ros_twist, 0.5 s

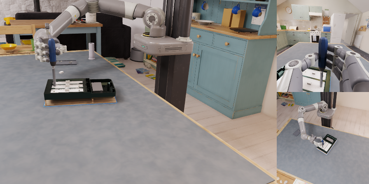R 684 238 213, 0 100 -3, 100 0 0, 21, tips 0 -24 175, 30 20 178, 0 20 178, -30 20 178. Base. Camera 809 1403 490, -40 -84 -37, -91 41 5

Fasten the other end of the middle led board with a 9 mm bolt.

twist: {linear: {x: 0.000, y: -0.001, z: -0.018}, angular: {x: 0.01, y: 0.00, z: 0.00}}
gripper: {position: 0.006}
thumb: {thumb_x: 0.000, thumb_y: 0.000, thumb_z: 0.000}
index: {index_x: 0.000, index_y: 0.000, index_z: 0.000}
middle: {middle_x: 0.000, middle_y: 0.000, middle_z: 0.000}
ring: {ring_x: 0.000, ring_y: 0.000, ring_z: 0.000}
cmd_vel: {linear: {x: 0.000, y: 0.000}, angular: {z: 0.000}}
